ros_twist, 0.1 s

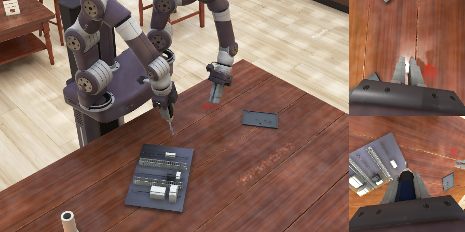R 314 -85 213, -1 25 -97, -25 94 24, 32. L 320 227 80, 8 -50 -86, -92 28 -26, 13. Base. Camera 1071 -1062 1218, -46 62 -64, 80 60 1

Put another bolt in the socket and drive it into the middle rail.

right_twist: {linear: {x: -0.018, y: -0.233, z: -0.020}, angular: {x: -0.42, y: -0.06, z: -0.01}}
right_gripper: {position: 0.000}
left_twist: {linear: {x: 0.028, y: 0.015, z: -0.004}, angular: {x: 0.13, y: -0.24, z: -0.65}}
left_gripper: {position: 0.013}
cmd_vel: {linear: {x: 0.000, y: 0.000}, angular: {z: 0.00}}
